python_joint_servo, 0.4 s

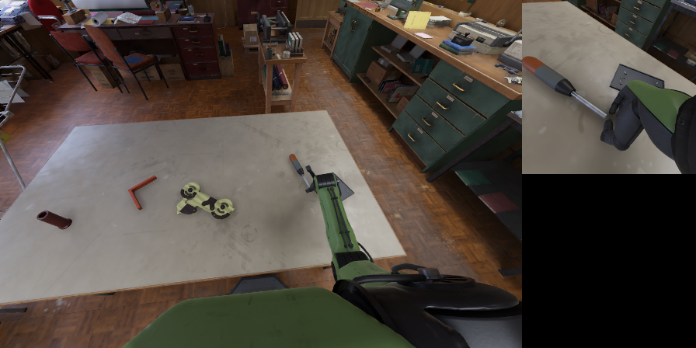R joints 12 14 81 -70 72, 539 -286 770, 16 35 -92, 43 -87 -26, 5, tips 18 33 106, 18 63 108, 6 43 73, -10 40 65. Torso joints 759. Base. Head -5 54. Camera 123 -7 1505, 59 -5 -81, -9 -100 0
arm.servo_j([0.203, 0.244, 1.420, -1.218, 1.250])
arm.gripper.move(0.005)
arm.move_thumb(0.018, 0.033, 0.106)
arm.move_index(0.018, 0.063, 0.108)
arm.move_middle(0.006, 0.043, 0.073)
arm.move_ring(-0.010, 0.040, 0.065)
torso.move(0.759)
base.move(0.000, 0.000, 0.000)
head.move(-0.086, 0.941)

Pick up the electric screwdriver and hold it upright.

arm.servo_j([0.192, 0.259, 1.542, -1.316, 1.245])
arm.gripper.move(0.006)
arm.move_thumb(0.017, 0.032, 0.106)
arm.move_index(0.018, 0.062, 0.107)
arm.move_middle(0.006, 0.044, 0.074)
